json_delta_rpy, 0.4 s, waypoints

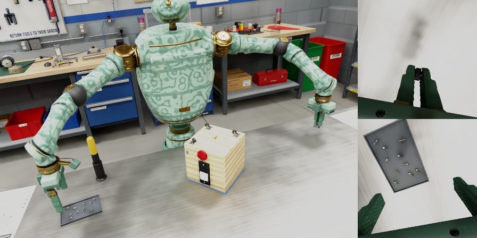R 532 -565 115, -1 -1 -100, 100 0 -1, 105. L 385 617 59, 1 0 -100, 97 26 1, 10. Base. Camera 1303 -293 730, -87 19 -46, 26 96 -9

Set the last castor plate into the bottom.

{"right": {"position": {"x": 0.1, "y": -0.3, "z": -0.3}}, "left": {"position": {"x": 39.1, "y": -116.8, "z": 74.8}, "rotation": {"roll": -0.2, "pitch": 0.4, "yaw": -20.5}, "grip": 0.00}, "base": {"forward": 0.2, "left": 0.0, "turn_left": 0.0}}
